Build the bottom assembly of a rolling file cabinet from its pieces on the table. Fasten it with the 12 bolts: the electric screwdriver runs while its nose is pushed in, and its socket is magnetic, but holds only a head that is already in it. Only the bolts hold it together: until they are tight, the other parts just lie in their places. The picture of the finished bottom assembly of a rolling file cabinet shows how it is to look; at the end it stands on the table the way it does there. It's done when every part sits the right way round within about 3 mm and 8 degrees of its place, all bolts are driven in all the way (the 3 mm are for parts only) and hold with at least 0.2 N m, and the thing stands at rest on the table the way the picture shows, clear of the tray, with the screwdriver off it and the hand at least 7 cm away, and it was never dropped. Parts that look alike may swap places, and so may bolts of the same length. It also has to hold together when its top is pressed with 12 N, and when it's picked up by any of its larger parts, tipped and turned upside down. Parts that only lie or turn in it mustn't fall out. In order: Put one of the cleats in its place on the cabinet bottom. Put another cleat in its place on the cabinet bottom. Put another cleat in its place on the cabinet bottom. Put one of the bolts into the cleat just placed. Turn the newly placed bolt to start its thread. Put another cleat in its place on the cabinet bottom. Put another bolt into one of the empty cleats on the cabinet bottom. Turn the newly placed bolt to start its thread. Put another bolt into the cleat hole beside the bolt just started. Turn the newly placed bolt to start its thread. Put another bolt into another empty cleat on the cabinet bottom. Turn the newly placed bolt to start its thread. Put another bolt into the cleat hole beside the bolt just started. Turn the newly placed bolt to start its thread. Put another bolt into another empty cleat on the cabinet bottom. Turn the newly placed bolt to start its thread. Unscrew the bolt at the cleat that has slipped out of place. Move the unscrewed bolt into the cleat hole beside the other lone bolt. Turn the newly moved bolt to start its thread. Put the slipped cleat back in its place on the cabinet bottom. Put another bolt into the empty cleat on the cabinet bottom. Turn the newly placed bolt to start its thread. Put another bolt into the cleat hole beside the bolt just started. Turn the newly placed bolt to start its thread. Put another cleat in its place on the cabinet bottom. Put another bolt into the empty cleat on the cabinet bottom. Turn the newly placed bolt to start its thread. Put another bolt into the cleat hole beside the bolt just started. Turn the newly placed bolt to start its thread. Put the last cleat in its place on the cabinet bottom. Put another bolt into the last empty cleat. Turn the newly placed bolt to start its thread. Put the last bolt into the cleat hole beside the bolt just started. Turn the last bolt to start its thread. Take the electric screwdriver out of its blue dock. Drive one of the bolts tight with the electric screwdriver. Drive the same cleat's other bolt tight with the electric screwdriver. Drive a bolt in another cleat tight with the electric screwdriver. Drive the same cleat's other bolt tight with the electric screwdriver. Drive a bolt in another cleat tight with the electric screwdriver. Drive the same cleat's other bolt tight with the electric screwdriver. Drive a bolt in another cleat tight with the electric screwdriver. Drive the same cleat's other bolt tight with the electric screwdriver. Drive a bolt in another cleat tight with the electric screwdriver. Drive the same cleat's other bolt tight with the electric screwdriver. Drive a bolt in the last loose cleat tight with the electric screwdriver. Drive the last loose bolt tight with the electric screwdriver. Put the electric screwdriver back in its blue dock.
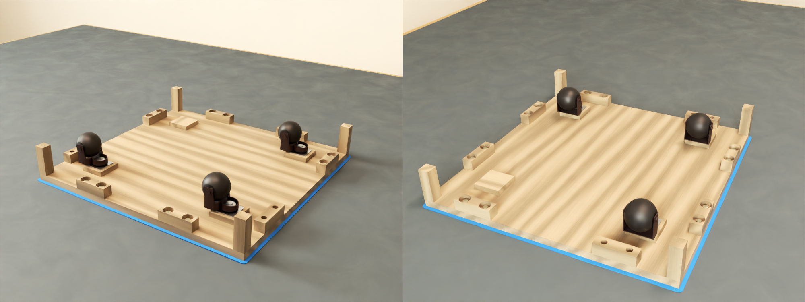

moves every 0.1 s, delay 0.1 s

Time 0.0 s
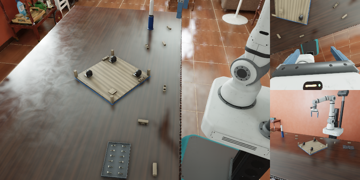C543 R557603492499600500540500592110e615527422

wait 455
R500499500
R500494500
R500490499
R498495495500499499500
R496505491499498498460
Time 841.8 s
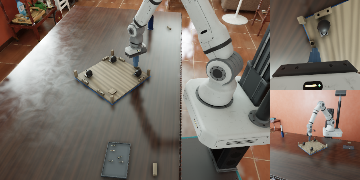C543 R502687503500600500417500445000e542552466

hold
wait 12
R501503500500505499500
R501503500500523499500
R501502500500542500500
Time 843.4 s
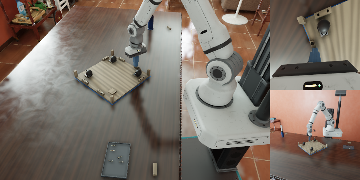C543 R502687503500600500415500447000e542552466

R501502500500552500500
R500502500500553500500
R500502500500553500500
R500502500500553500500
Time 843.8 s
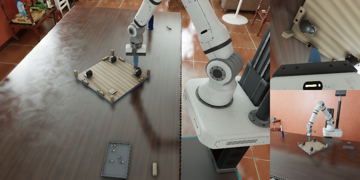C543 R503687503500600500402500521000e542552466

R500502500499554500500
R500502499499554500500
R500502499500553500500
R500502499500553499500
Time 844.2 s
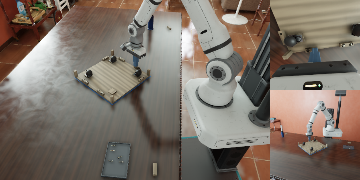C543 R503687503499600500438500578000e542552466

R501502500499553500500
R501503500499553500500
R501503500500553500500
R500503499500553499500
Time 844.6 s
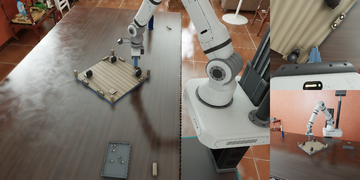C543 R503687503499600500510500599000e542552467

R500503499500554499500
R500503500499554500500
R500503500499553500500
R500503499500553500500
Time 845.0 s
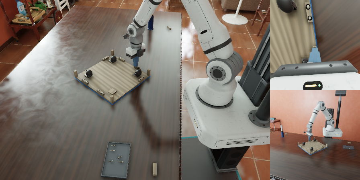C543 R503687503499600500583501556000e542552466

R500503499500553500500
R500503500500553500500
R500502500500553500500
R500502500500554500500
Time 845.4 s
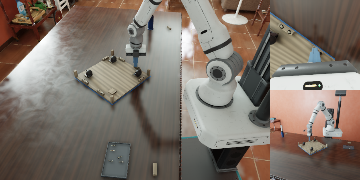C543 R503687503499600501600501492000e542552466

R500502500500554500500
R500502500500553500500
R500502500500553500500
R500502500500553500500
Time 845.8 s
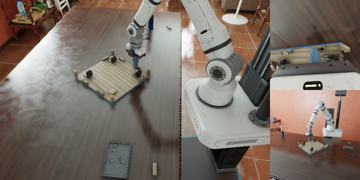C543 R502687503500600501557501418000e542552466

R500502500500553500500
R500502500500553500500
R501502500500554500500
R501502501500549500500
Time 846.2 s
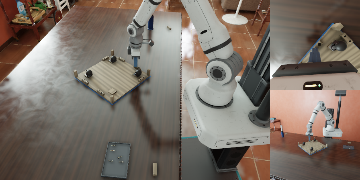C543 R502687503500600501493501400000e542552466

R501502501500530500500
hold
hold
hold
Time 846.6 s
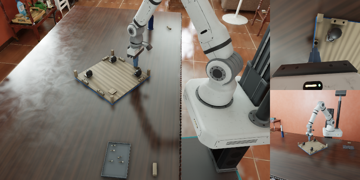C543 R502687503500600500450500414000e542552467

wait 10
R500502500
R500501500
R500499500500500500514
hold
R501499500
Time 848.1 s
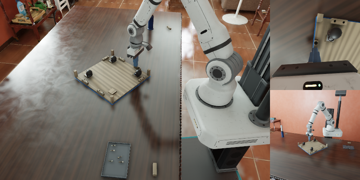C543 R502687503500600500450500413000e542552466

hold
hold
R500501500
R500503500
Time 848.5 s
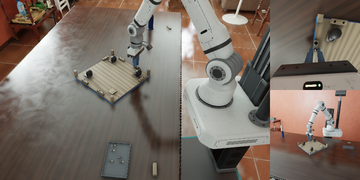C543 R503687503500600500450500413014e542552466

R500503500
hold
R500500500500500500495
hold
R500500500500500500495
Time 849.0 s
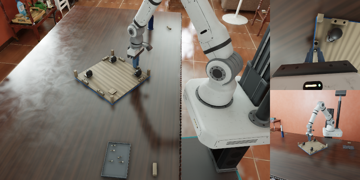C543 R503688503500600500450500413013e542552467

R500500500500500500497
hold
R501500500500500500497
hold
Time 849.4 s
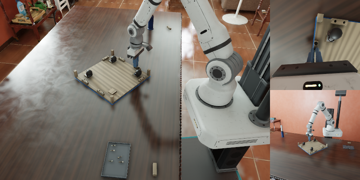C543 R502688503500600500450500413005e542552467

hold
R500500500500500500504
hold
hold
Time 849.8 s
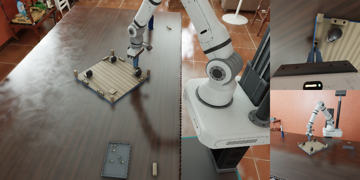C543 R503688503500600500450500413005e542552467

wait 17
R500499500
R500498501
hold
R500500500
hold
hold
hold
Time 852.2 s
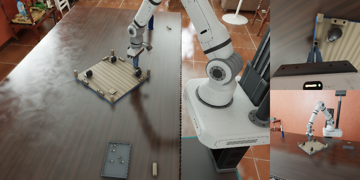C543 R502688503500600500450500413005e542552467

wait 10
R500500500500500500514
R500500501500500500508
hold
hold
hold
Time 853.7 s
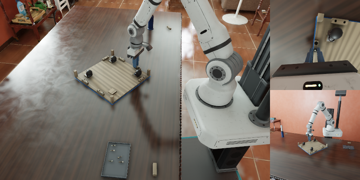C543 R502688503500600500450500413013e542552467

R500498499
R500497499
R500495500
R500495500
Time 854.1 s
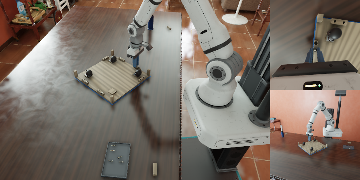C543 R502687503500600500450500413013e542552466

R500494500
R500495499
R500497500500486500500
R501499500500466500500
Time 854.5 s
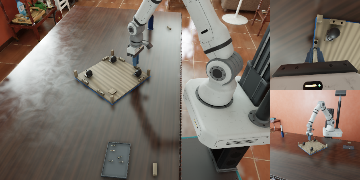C543 R502685503500600500457500410013e543551465

R501500500500455500500
R500500500500452500500
R500500500500451500500
R500500500500451500500
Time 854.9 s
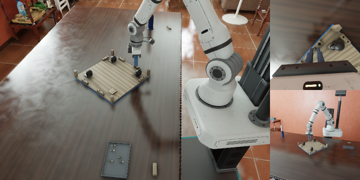C543 R502685503500600501515501401013e543551465

R500500500500451500500
R499500500500451500500
R499500500500451500500
R500500500500451500500
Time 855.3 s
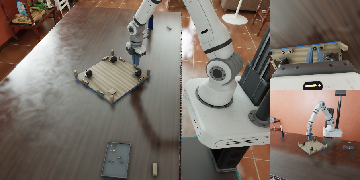C543 R502685503499600500577501436013e543551465

R501500500500451500500
R501500500500452500500
R500500500500466500500
R500500500500485500500
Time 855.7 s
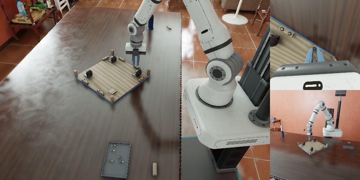C543 R503685503499600500600501504013e543551465

hold
hold
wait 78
R499499500
R497497497499499500500
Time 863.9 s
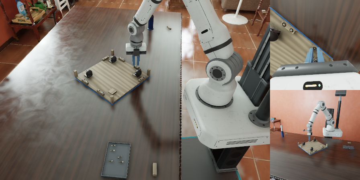C543 R503685503499600500600501507013e543551465

R493495494499497500497
R486494489498494500507
R480495483496491499500
R474497475494488499500
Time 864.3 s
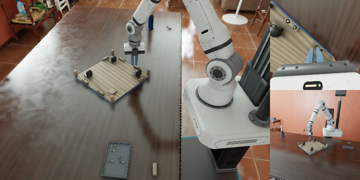C543 R499683499499600498599501514010e541551463

R469499471493486499500
R464499467493485498500
R461499465492484497500
R461500463492483497500
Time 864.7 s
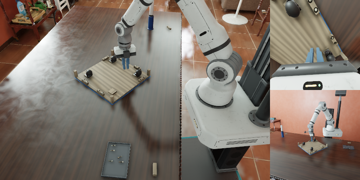C543 R485682486504599488594500534010e532555458

R463501463492482497500
R465501461492482496500
R467501460493483496500
R471501459493483495500
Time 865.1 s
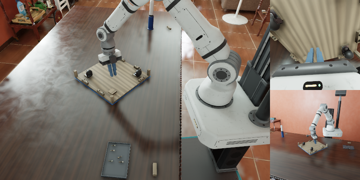C543 R471682472513597480584500555010e523561454

R475500457493483495500
R478500455494483495500
R481501453494483494500
R485501451495483493500
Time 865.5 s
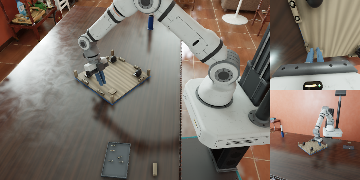C543 R459682451527593476565501576010e511571443

R488501450495483493500
R492499448495483493500
R495498448496483493500
R498498449497483493500
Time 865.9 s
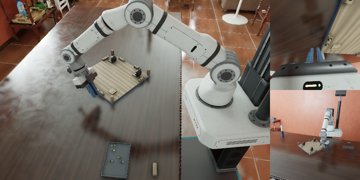C543 R454683429543588479543500590010e504579430

R501498450497483493500
R505499451497483492500
R508500451498483492500
R512500452499483491500
